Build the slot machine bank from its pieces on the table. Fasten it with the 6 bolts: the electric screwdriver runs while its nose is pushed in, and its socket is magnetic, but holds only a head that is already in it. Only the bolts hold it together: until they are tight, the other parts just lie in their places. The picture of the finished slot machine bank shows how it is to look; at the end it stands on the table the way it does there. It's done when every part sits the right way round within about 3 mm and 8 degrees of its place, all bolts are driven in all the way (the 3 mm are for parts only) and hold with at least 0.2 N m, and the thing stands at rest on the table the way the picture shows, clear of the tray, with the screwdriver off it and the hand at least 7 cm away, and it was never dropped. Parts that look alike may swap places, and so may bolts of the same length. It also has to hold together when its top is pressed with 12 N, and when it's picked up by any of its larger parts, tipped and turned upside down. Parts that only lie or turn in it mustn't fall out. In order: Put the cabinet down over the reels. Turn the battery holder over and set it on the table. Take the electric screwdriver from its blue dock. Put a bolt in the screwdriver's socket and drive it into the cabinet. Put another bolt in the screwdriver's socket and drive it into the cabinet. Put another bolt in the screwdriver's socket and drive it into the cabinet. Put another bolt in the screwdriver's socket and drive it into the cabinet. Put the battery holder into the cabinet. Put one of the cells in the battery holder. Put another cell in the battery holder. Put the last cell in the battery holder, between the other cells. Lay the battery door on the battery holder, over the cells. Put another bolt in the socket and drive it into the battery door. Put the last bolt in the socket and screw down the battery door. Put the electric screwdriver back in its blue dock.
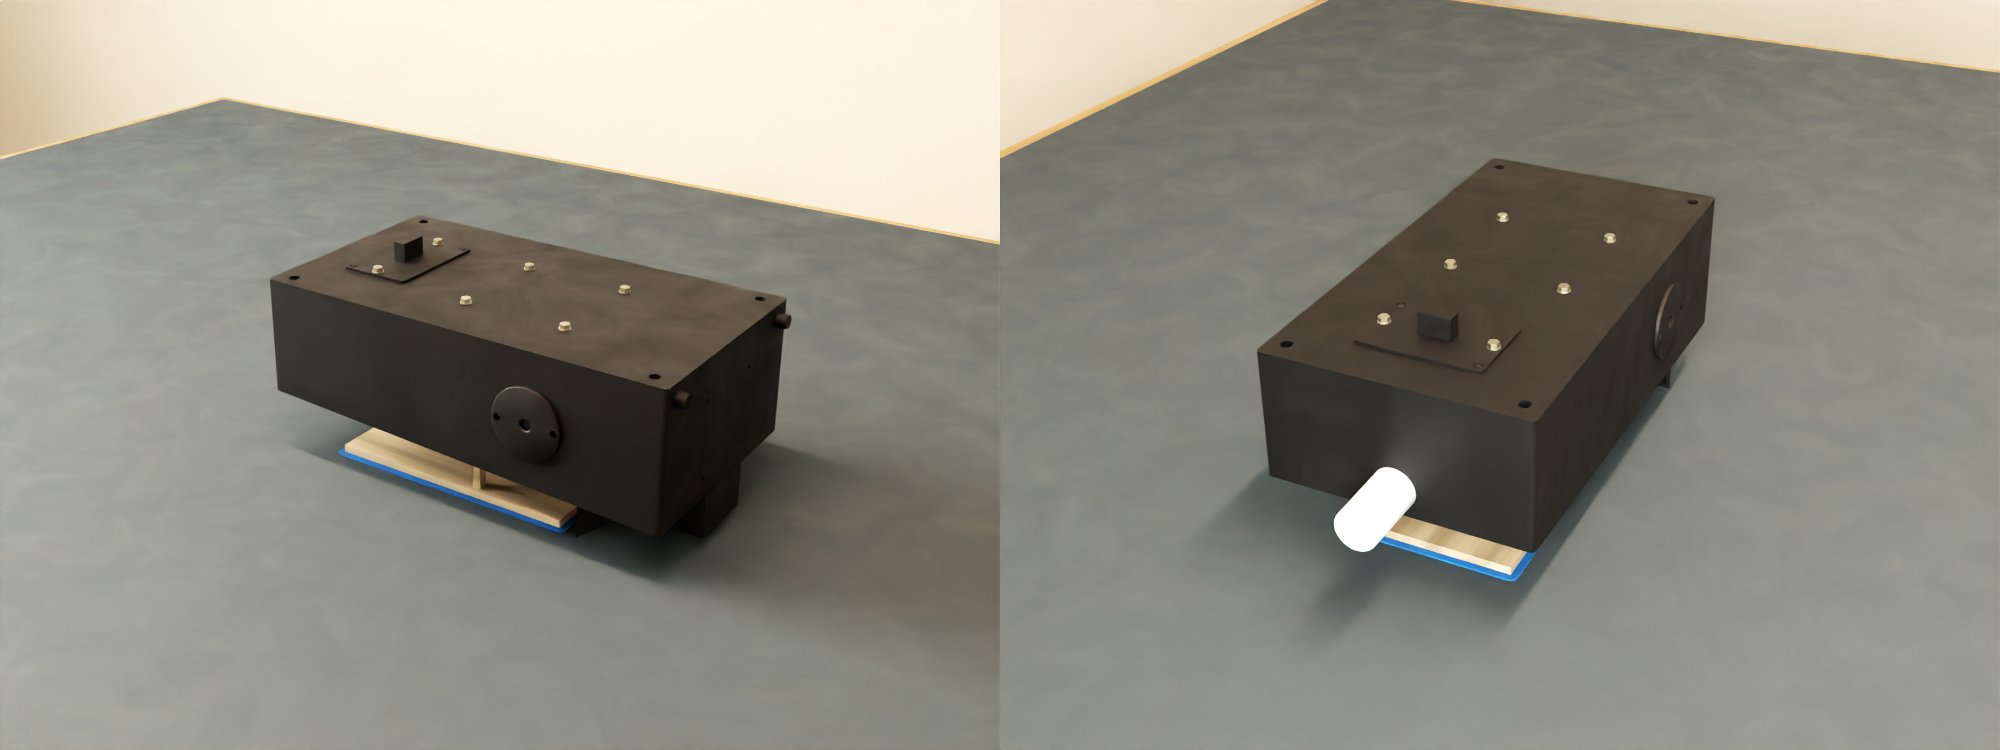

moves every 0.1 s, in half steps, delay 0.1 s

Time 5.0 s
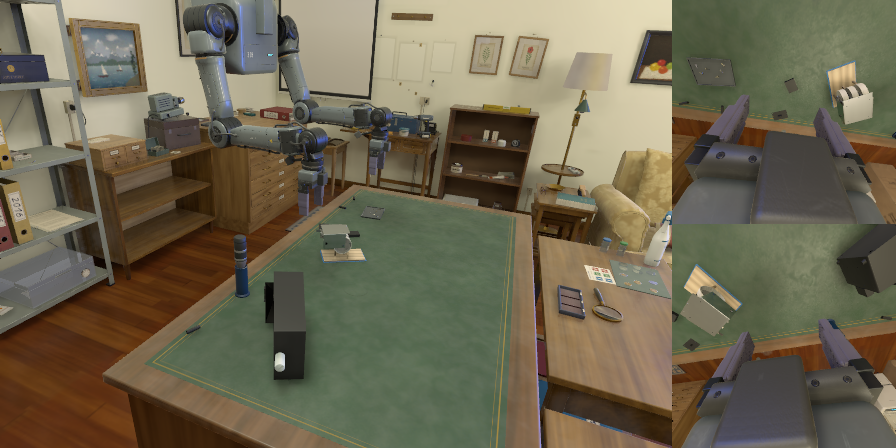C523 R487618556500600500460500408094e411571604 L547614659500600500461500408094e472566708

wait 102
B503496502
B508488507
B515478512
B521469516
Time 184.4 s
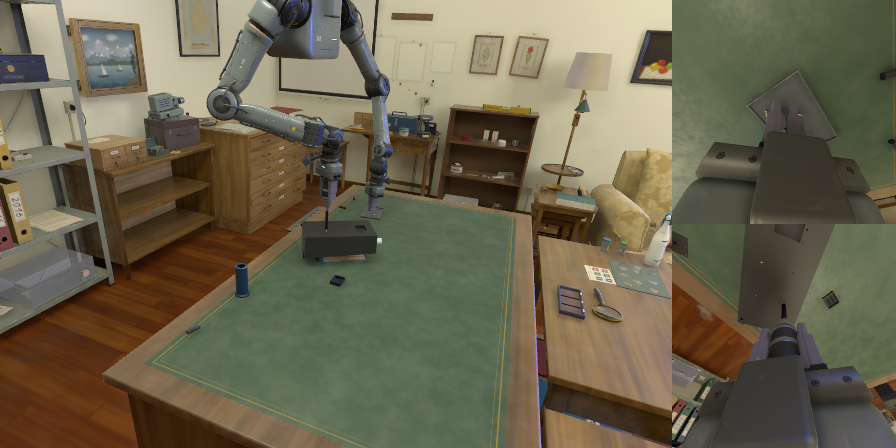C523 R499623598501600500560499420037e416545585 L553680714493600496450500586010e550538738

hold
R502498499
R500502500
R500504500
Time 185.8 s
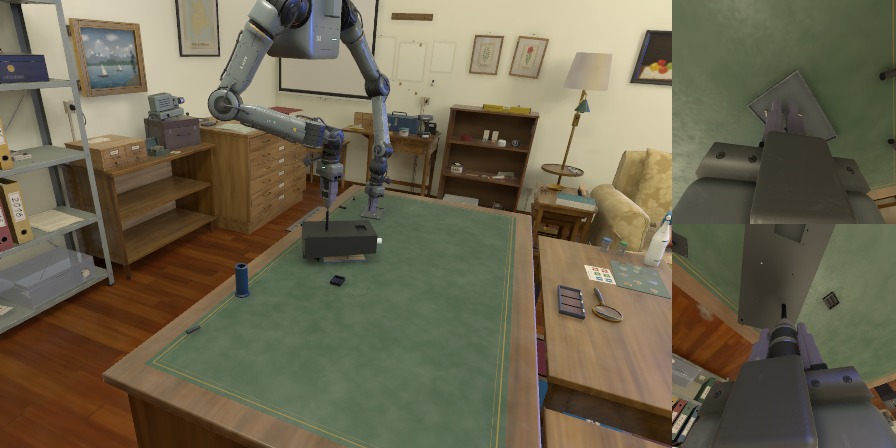C523 R499624598500600500560499420037e417545584 L553679714493600497450500586010e550538738

R497498499
R497498497
R498498496
R501498497
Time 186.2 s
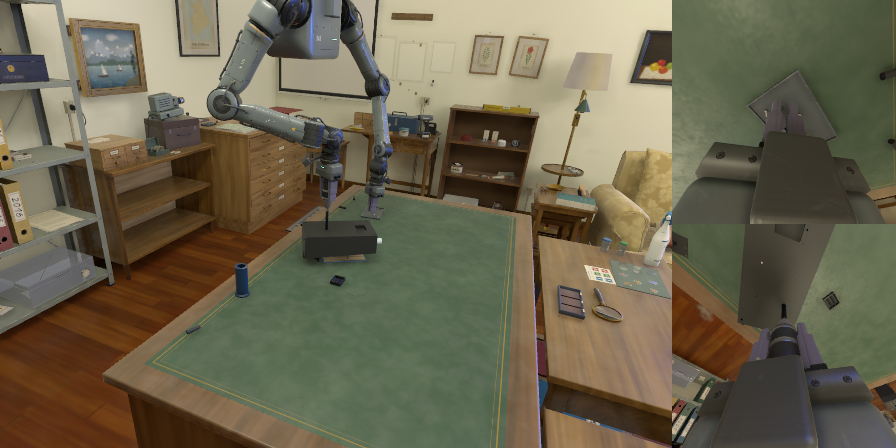C523 R499624598501600500560499420037e416545584 L553679714493600496450500586010e550538738

R504498498
R504498500
hold
R503498503
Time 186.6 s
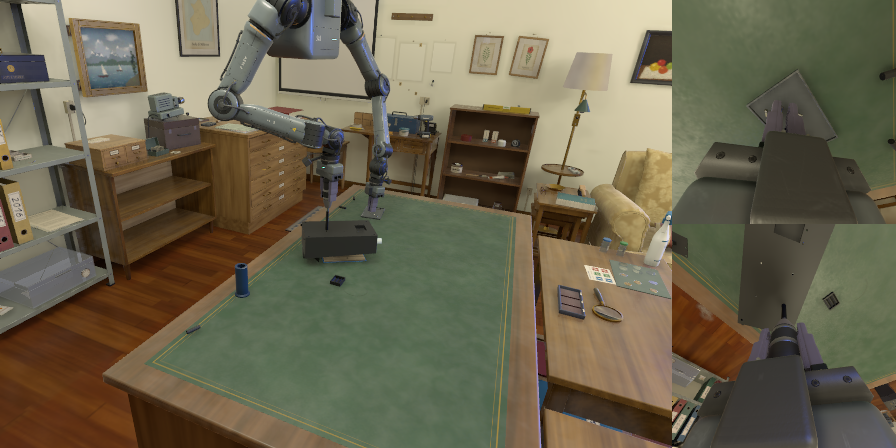C523 R499624598500600500560500420037e417545585 L553680714493600497450499586010e550538738

R502498504
R500498504
R497498503
R497498499
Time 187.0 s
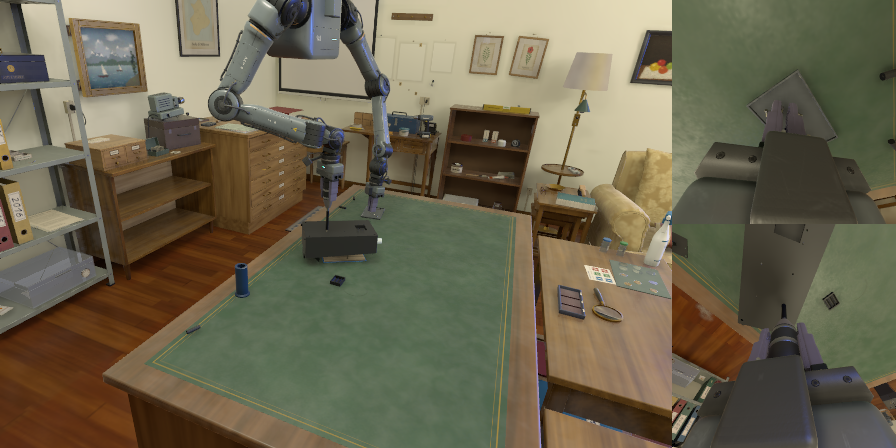C523 R500624599501600499560499420037e417545584 L553680714493600496450500586010e550538738

R498500496
hold
R499498498
hold
hold
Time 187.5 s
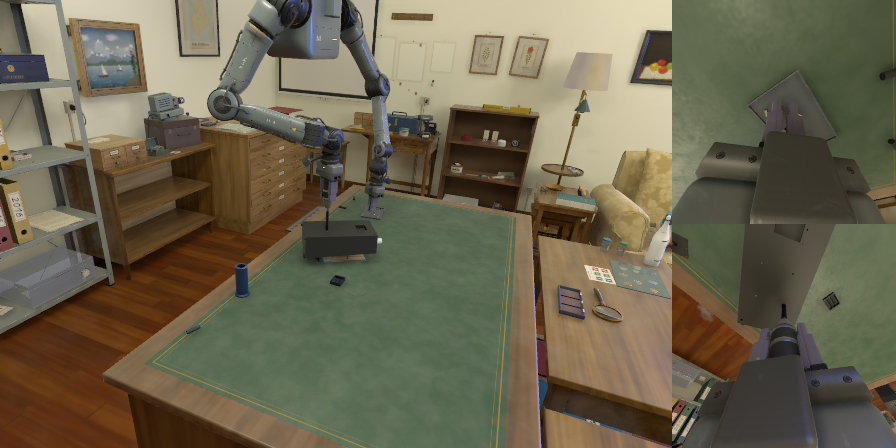C523 R499624598501600500560500420037e416545584 L553679714493600497450500586010e550538738

hold
hold
hold
hold
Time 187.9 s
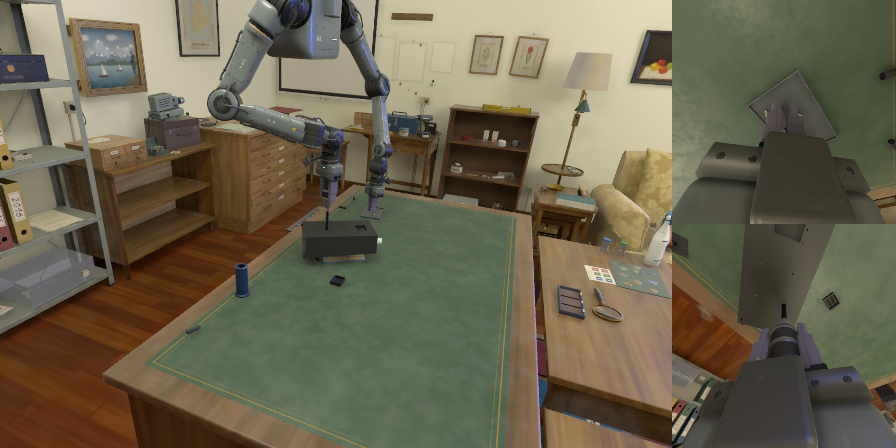C523 R499624598501600500560500420037e416545584 L553679714493600497450499586010e550538738

R500498500
R498498501
R496498502
R496498500
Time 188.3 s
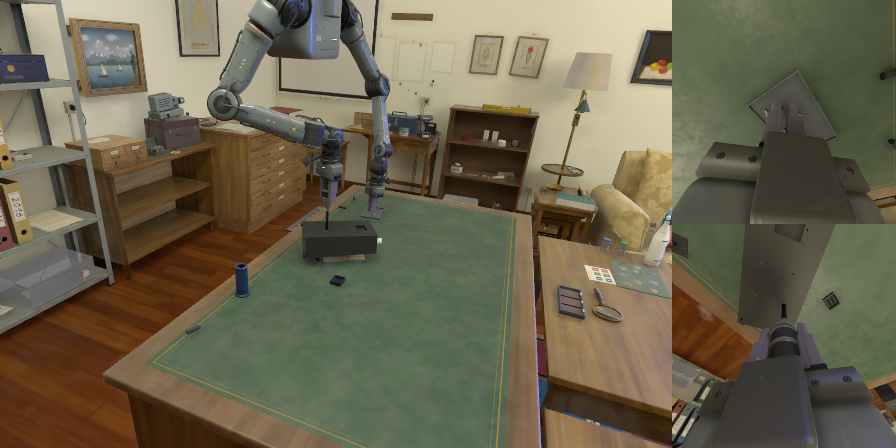C523 R499624598501600500560499420037e416545584 L553679714493600496450500586010e550538738

R497498497
R498498494499500503500
R500498496
R502498495
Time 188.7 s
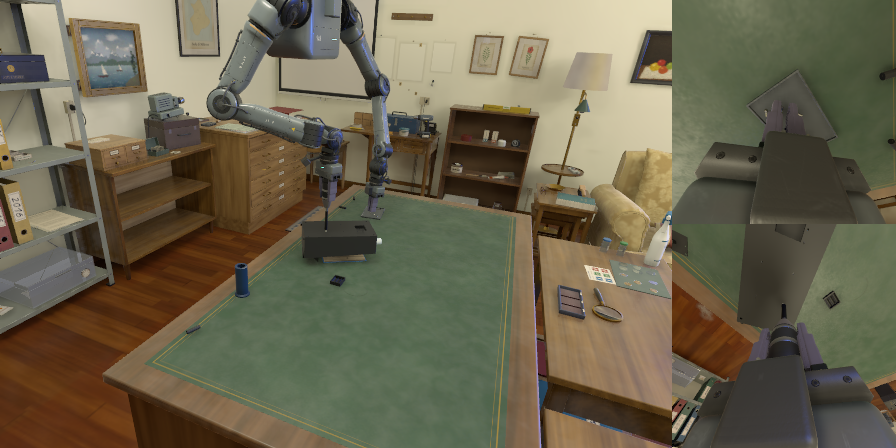C523 R499624598500600500560500420037e416545584 L553679714493600497450499586010e550538738

R505498496
hold
R504498500
R505498502
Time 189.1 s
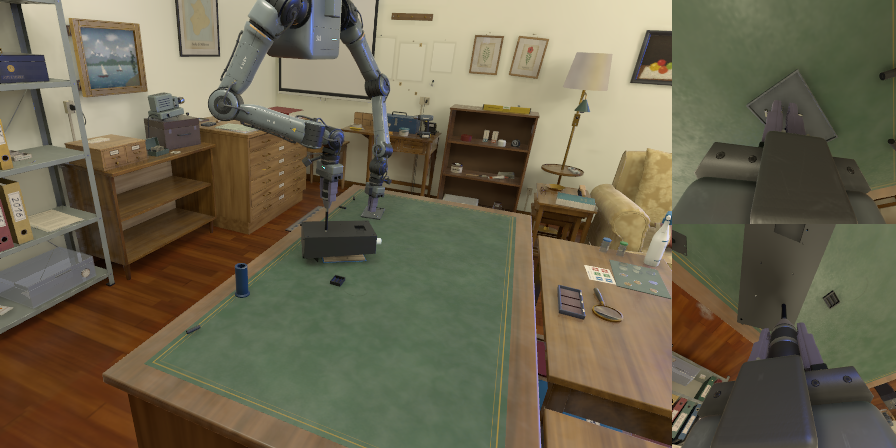C523 R499624597500600500560500420037e417545586 L553679714493600497450499586010e550538738

R503496503
R502496504499500498500
R500498504
R497498503
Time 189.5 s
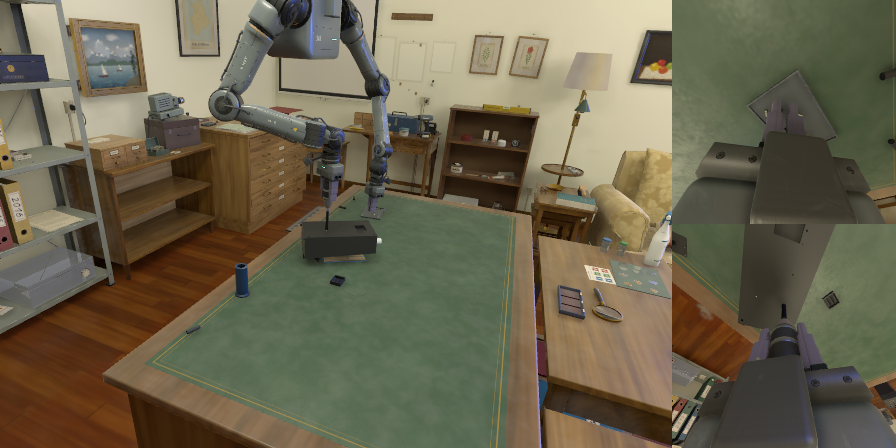C523 R500624598500600499560499420037e417545585 L553680714493600496450500586010e550538738

R494498502
R494500501502500499500
R495500498
R497498497
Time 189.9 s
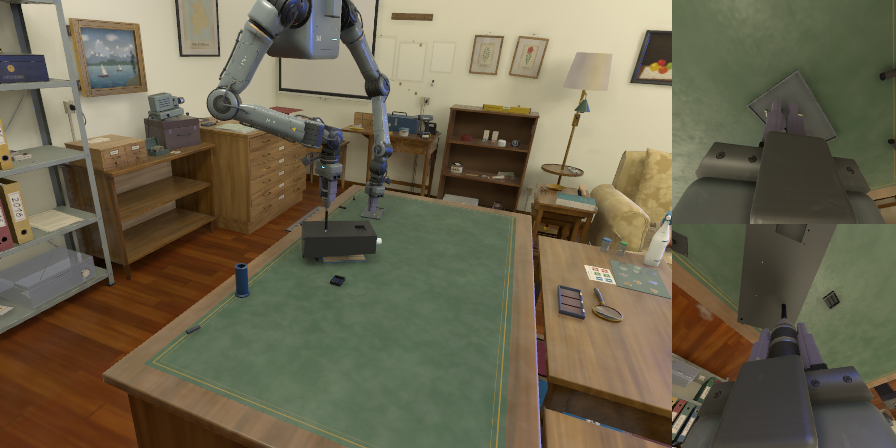C523 R499624598501600500560499420037e416545583 L553680714493600496450500586010e550538738

R498498496
R499498494
hold
R502498495
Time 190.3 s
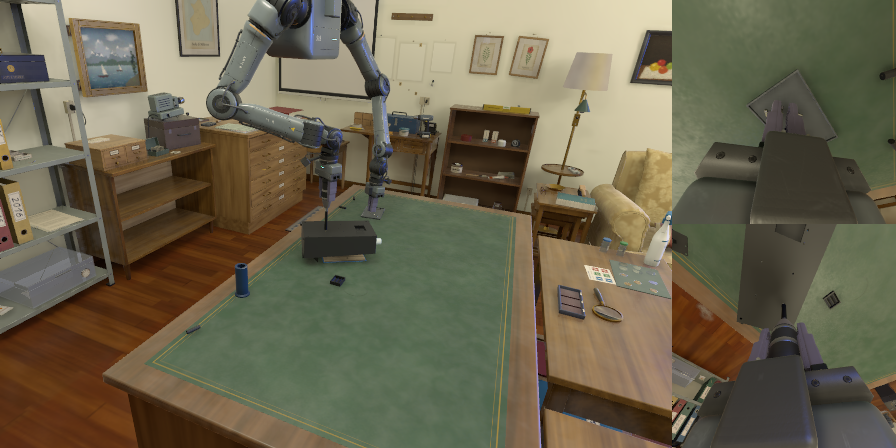C523 R498624597501600500560500420037e416544585 L553679714493600497450499586010e550538738

R503498497
R506498498
R504498500
R503498501
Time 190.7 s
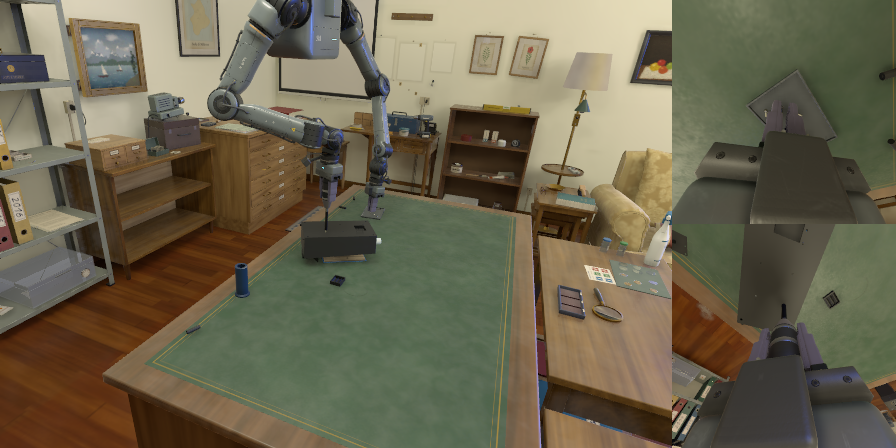C523 R499624597500600500560500420037e416545586 L553680714493600497450499586010e550538738

R502498504497500499500
R502498504
hold
hold
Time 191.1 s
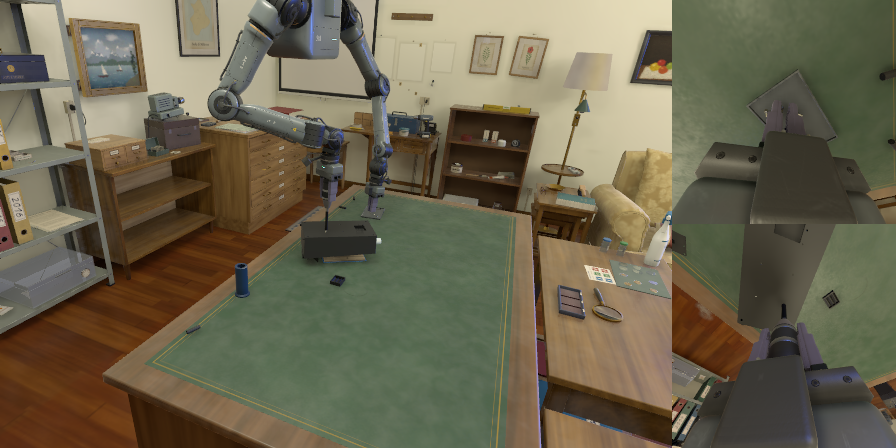C523 R499624598500600499560499420037e417545584 L553680714493600496450500586010e550538738

hold
R502498499502500499500
hold
R501498502
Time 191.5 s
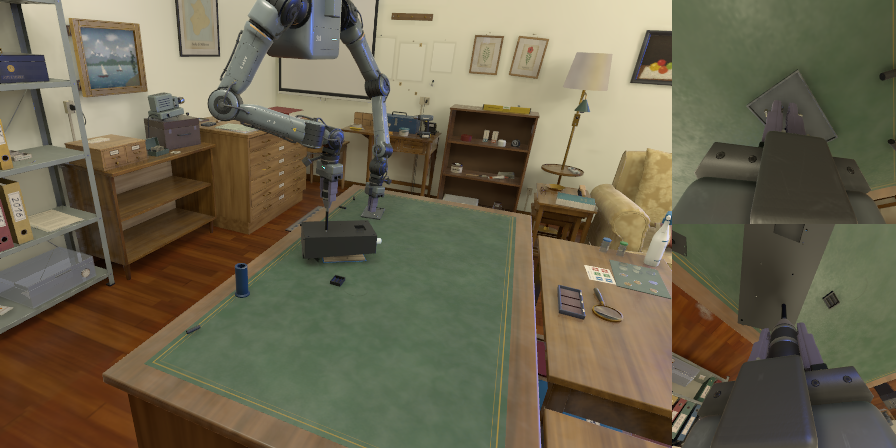C523 R499624598500600500560500420037e417545584 L553680714493600496450500586010e550538738

hold
hold
hold
hold
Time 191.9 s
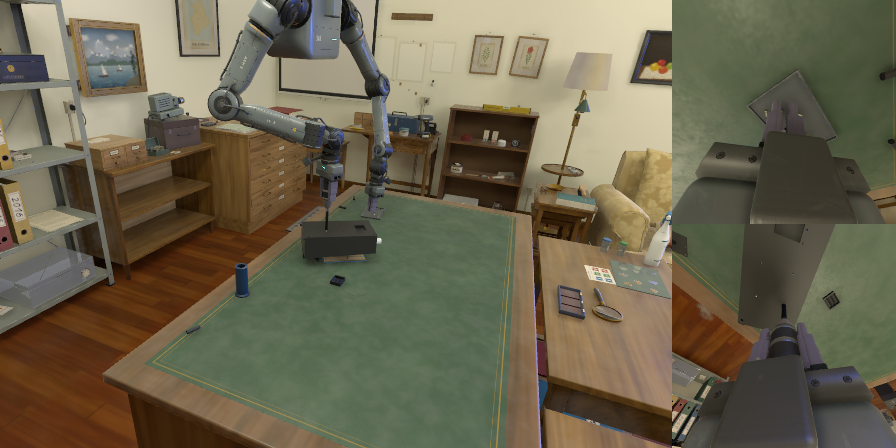C523 R499624598500600500560500420037e417545585 L553680714493600496450500586010e550538738

R500502500
R500506500
R500506500
R500504500
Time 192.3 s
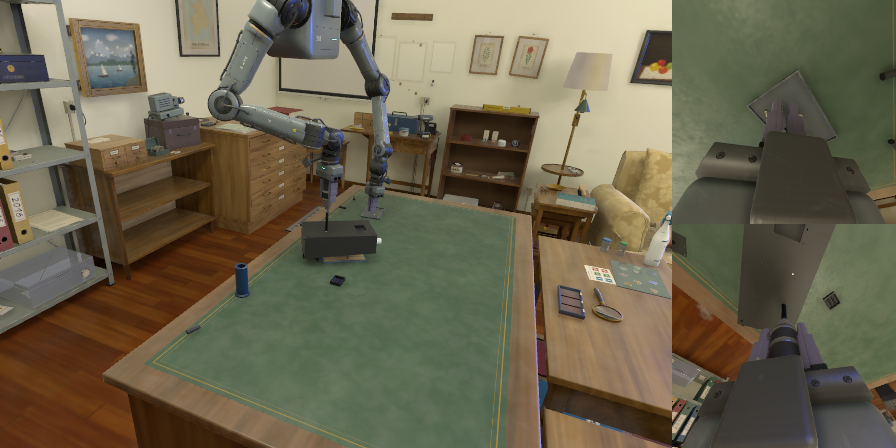C523 R499625598500600500560500420037e417545584 L553680714493600496450500586010e550538738

R500506500
R500506500
R500506500
R499506498
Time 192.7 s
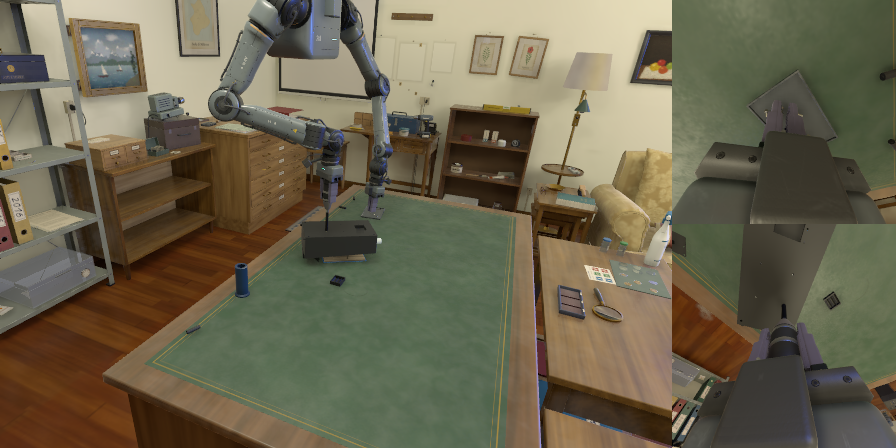C523 R499625598500600500560500420037e417545583 L553680714493600496450500586010e550538738

hold
R499506498
hold
R499506498
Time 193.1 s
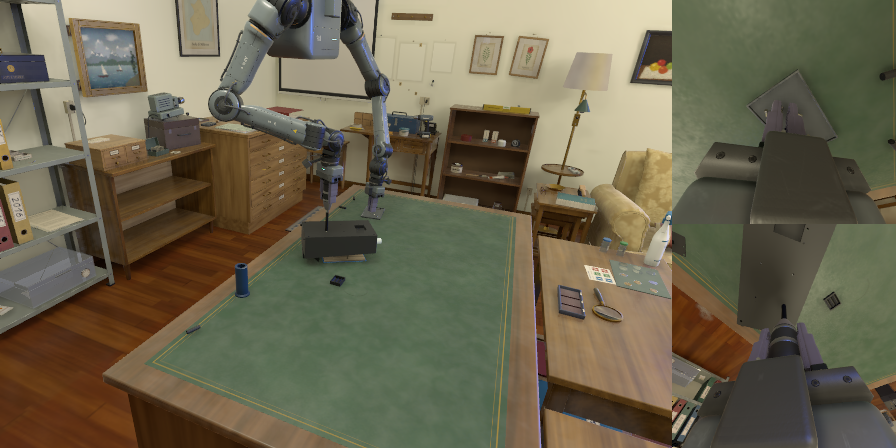C523 R499625598500600500560500420037e417545583 L553680714493600496450500586010e549538738

hold
R499506498
hold
R499508498
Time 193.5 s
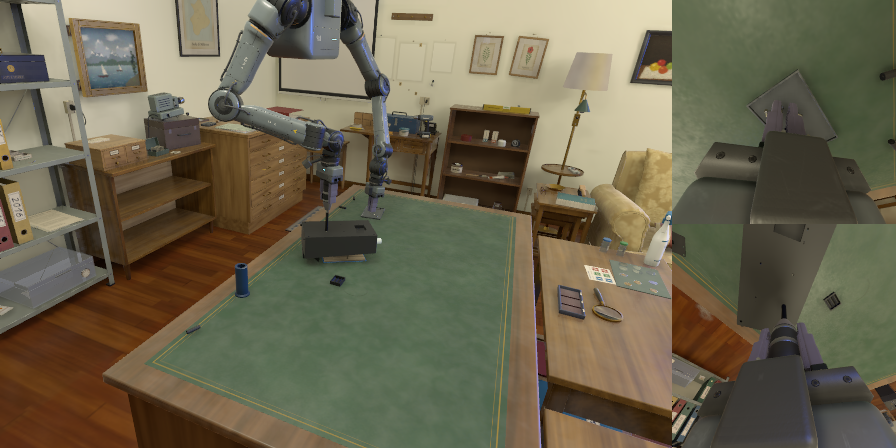C523 R499626598500600500560500420037e417545583 L553680714493600496450500586010e550538738

hold
R499508498
hold
R499508498
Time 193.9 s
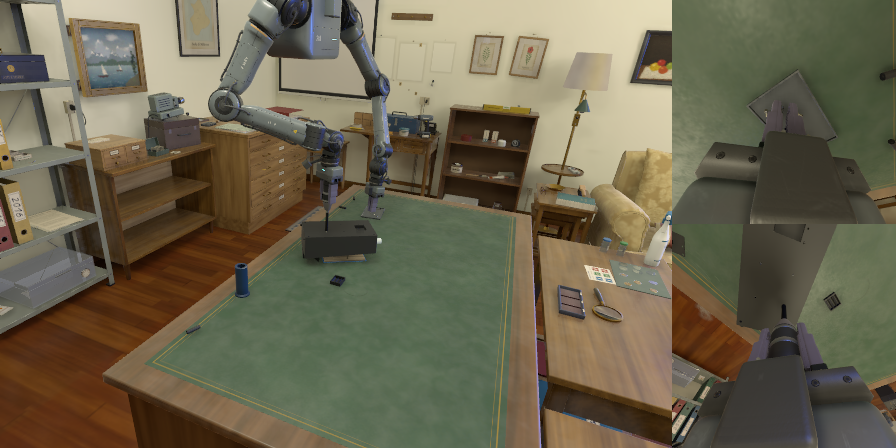C523 R499626598500600500560500420037e418545582 L553680714493600496450500586010e549538738

hold
R499508498
hold
R499510498
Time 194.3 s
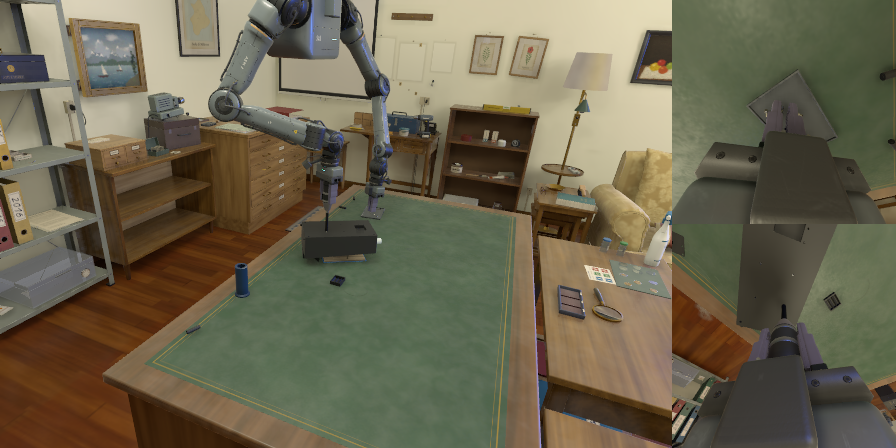C523 R499626598500600500560500420037e418545581 L553680714493600496450500586010e549538738

hold
R499508498
hold
hold
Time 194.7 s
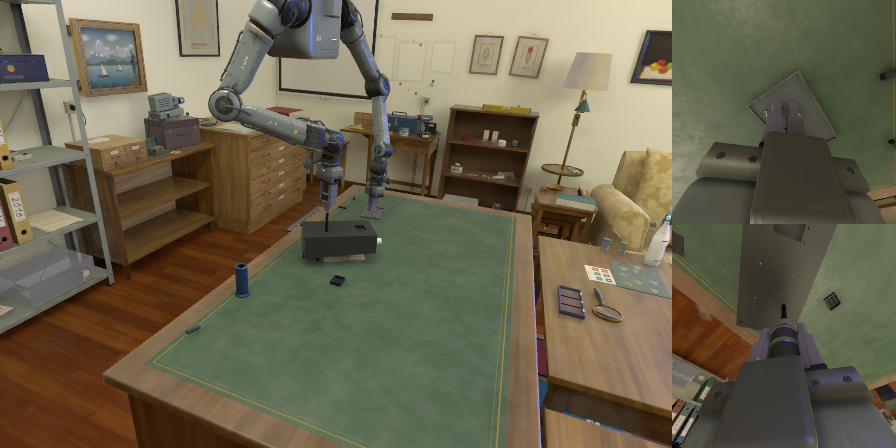C523 R499626598500600500560500420037e418545581 L553680714493600496450500586010e550538738

hold
hold
hold
hold
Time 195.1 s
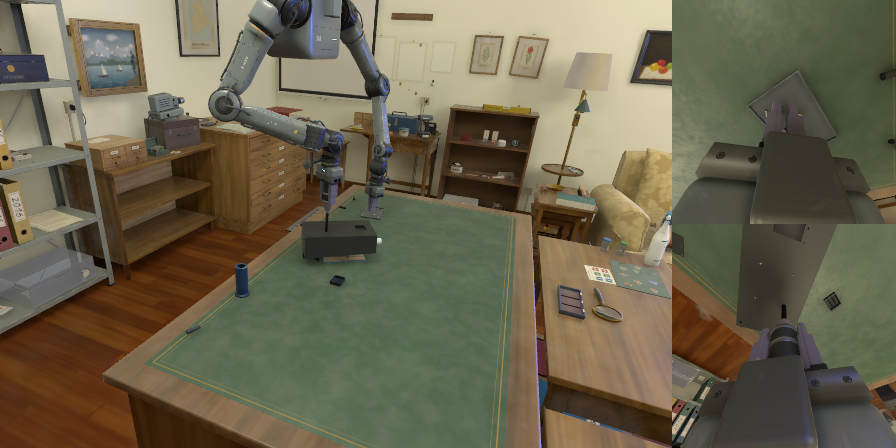C523 R499627598500600500560500420037e418545581 L553680714493600496450500586010e550538738

hold
hold
hold
hold
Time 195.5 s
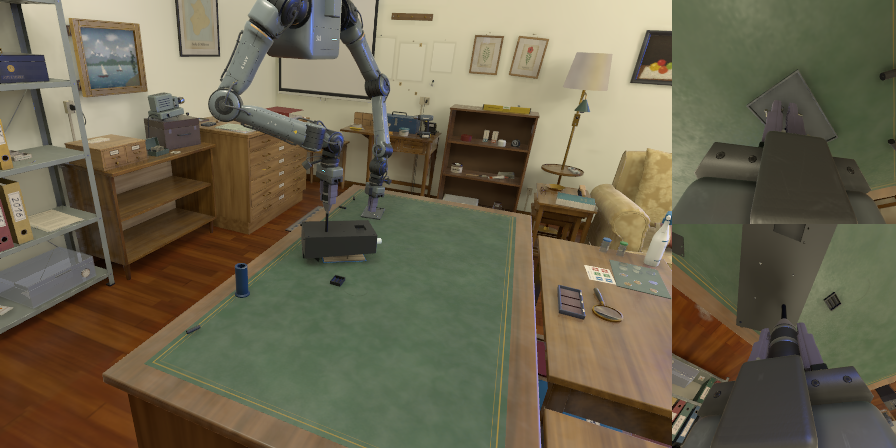C523 R499627598500600500560500420037e418545581 L553680714493600496450500586010e550538738

hold
hold
hold
hold
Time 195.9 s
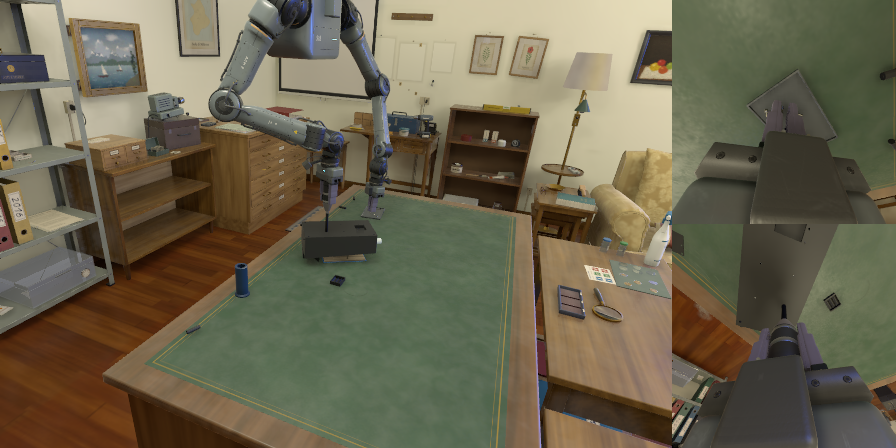C523 R499627598500600500561500421037e418545581 L553680714493600496450500586010e550538738

hold
hold
hold
hold
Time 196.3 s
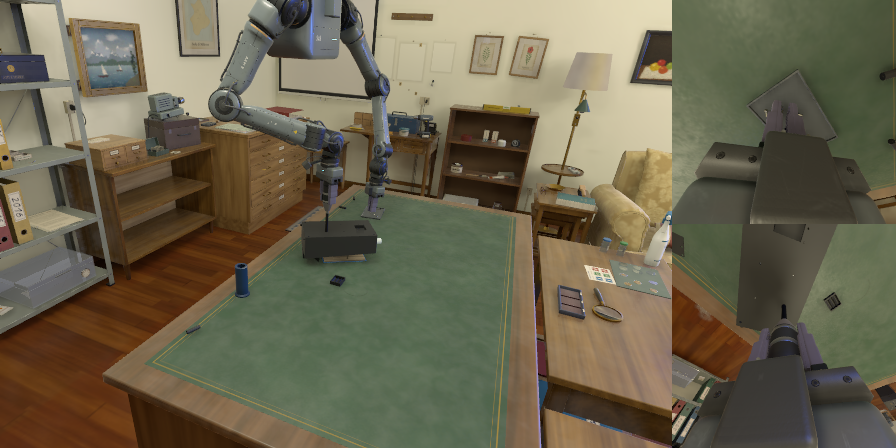C523 R499627598500600500560500420037e418545581 L553680714493600496450500586010e550538738

hold
hold
hold
hold
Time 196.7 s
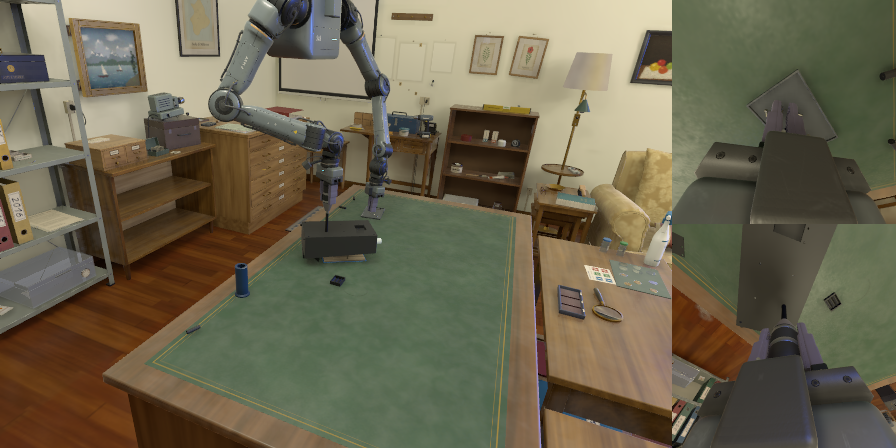C523 R499627598500600500560500420037e418545581 L553680714493600496450500586010e550538738

hold
hold
hold
hold
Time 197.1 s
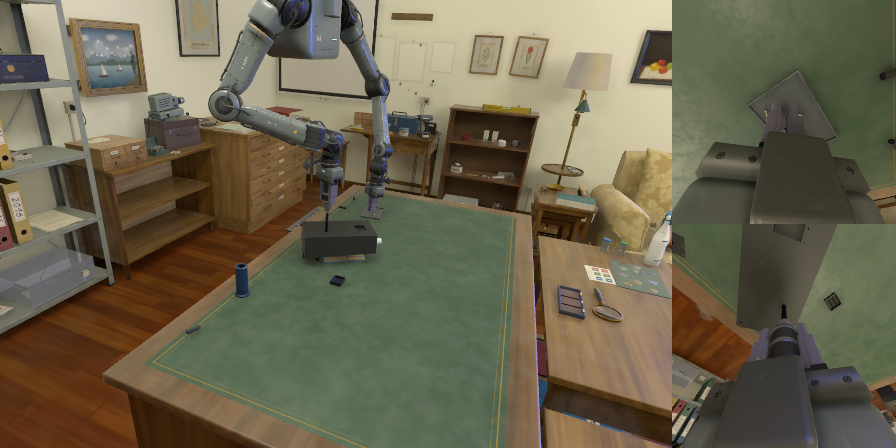C523 R499627598500600500560500420037e418545582 L553680714493600496450500586010e550538738

hold
hold
hold
hold
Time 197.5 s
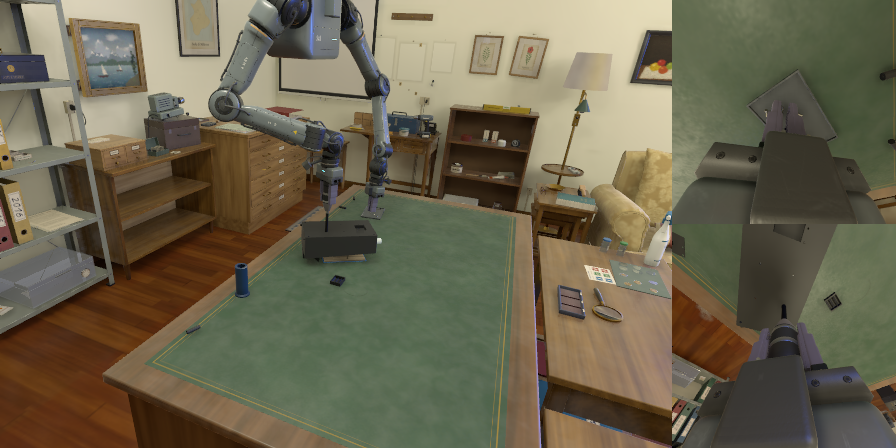C523 R499627598500600500560500420037e418545582 L553679714493600496450500586010e550538738

hold
hold
hold
hold
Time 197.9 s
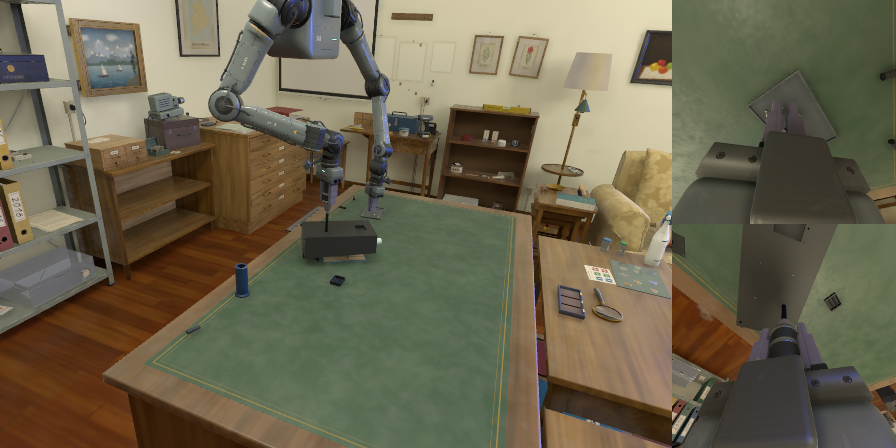C523 R499627598500600500560500420037e418545582 L553680714493600496450500586010e550538738

hold
hold
hold
hold
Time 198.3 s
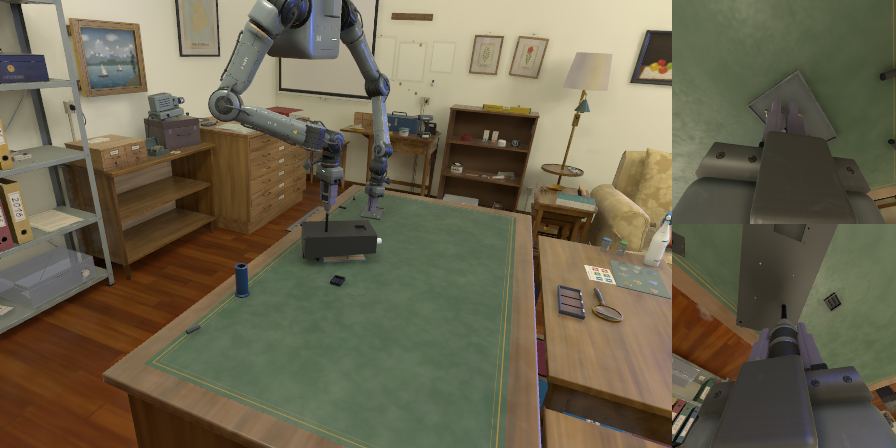C523 R499627598500600500560500420037e418545582 L553680714493600496450500586010e550538738

hold
hold
hold
hold
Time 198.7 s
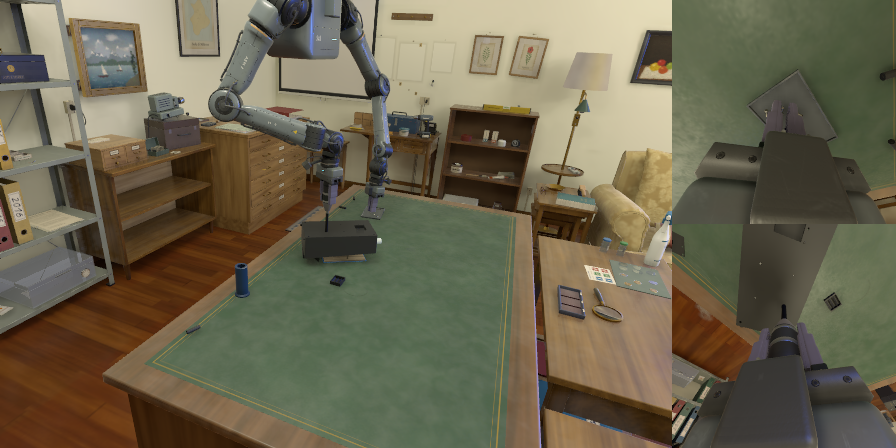C523 R499627598500600500560500420037e418545581 L553680714493600496450500586010e550538738

hold
hold
hold
hold
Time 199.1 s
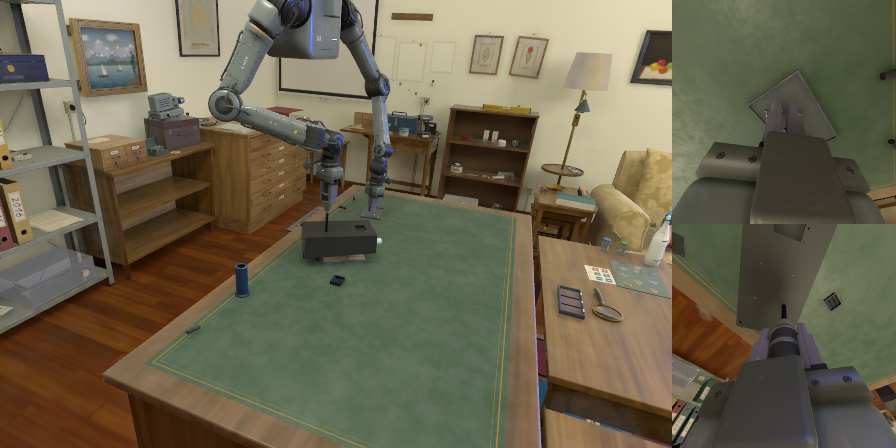C523 R499627598500600500560500420037e418545581 L553680714493600496450500586010e550538738

hold
hold
hold
hold
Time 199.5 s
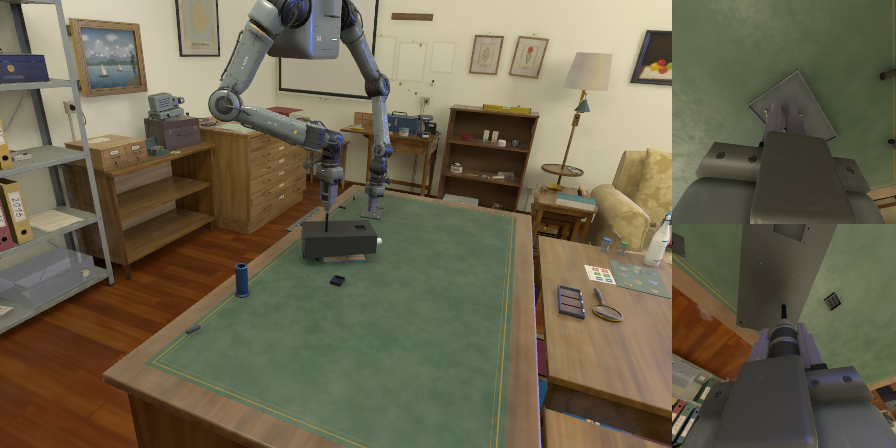C523 R499627598500600500560500420037e418545582 L553680714493600496450500586010e550538738

hold
hold
hold
hold
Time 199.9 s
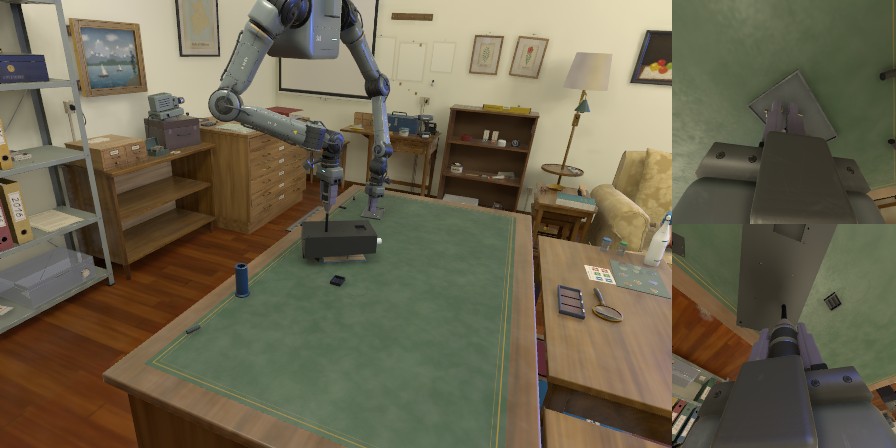C523 R499627598500600500560500420037e418545582 L553680714493600496450500586010e550538738

hold
hold
hold
hold
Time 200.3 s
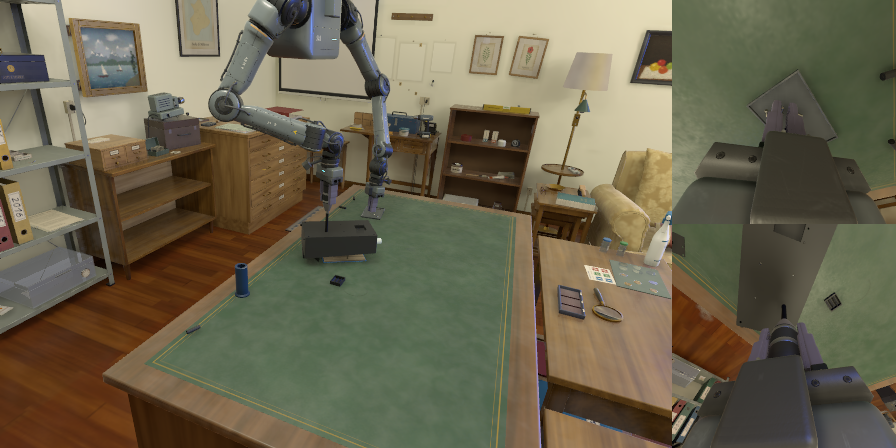C523 R499627598500600500560500420037e418545582 L553680714493600496450500586010e550538738

hold
hold
hold
hold
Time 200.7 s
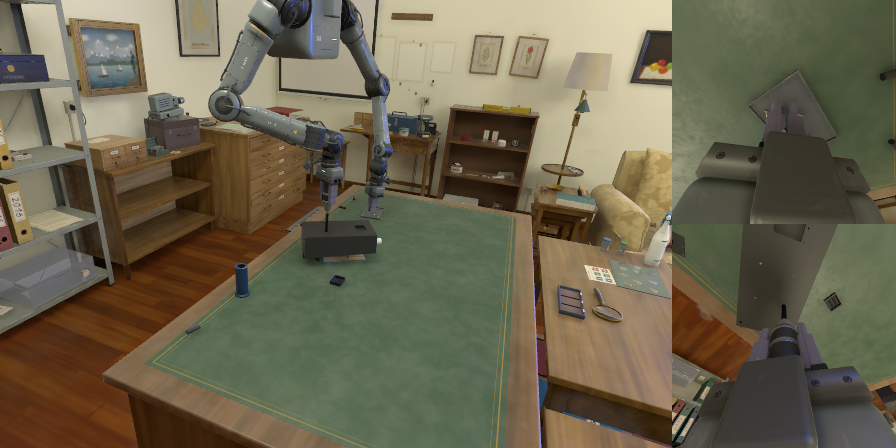C523 R499627598500600500560500420037e418545582 L553680714493600496450500586010e550538738

hold
hold
hold
hold
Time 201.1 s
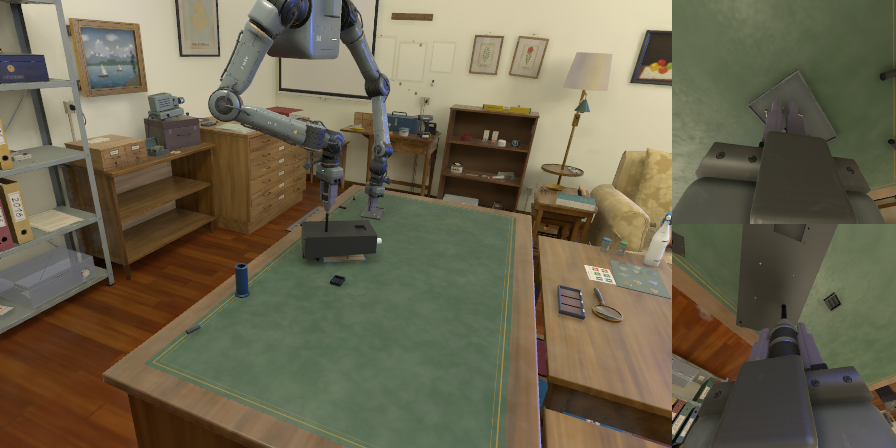C523 R499627598500600500560500420037e418545582 L553680714493600496450500586010e550538738

hold
hold
hold
hold
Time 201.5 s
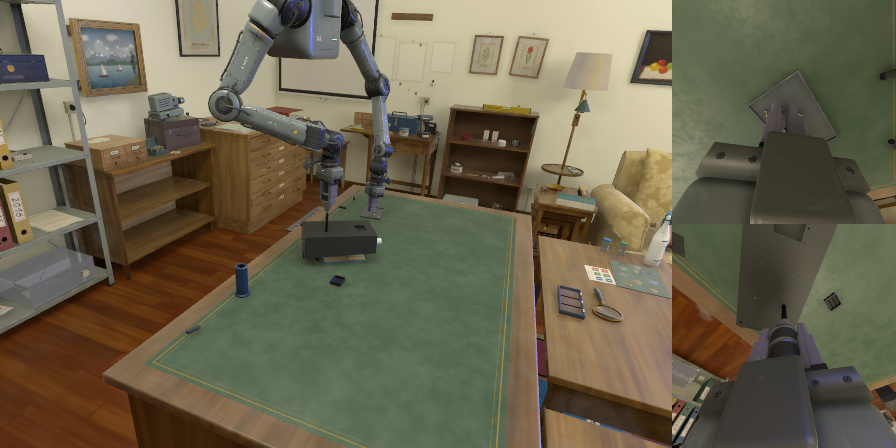C523 R499627598500600500560500420037e418545581 L553680714493600496450500586010e550538738

hold
hold
hold
hold
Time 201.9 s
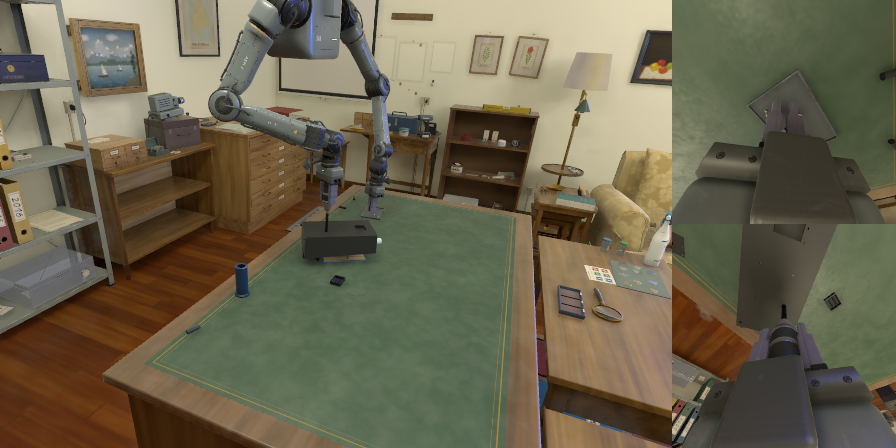C523 R499627598500600500560500420037e418545581 L553680714493600496450500586010e550538738

hold
hold
hold
hold
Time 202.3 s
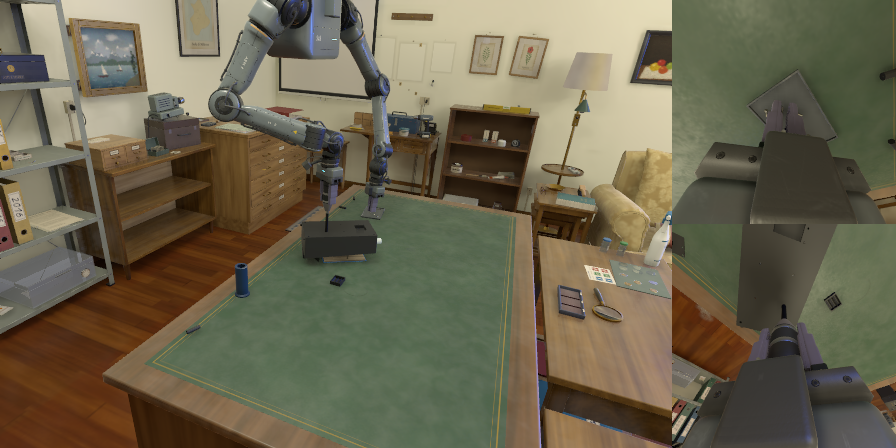C523 R499627598500600500560500420037e418545582 L553680714493600496450500586010e550538738

hold
hold
hold
hold
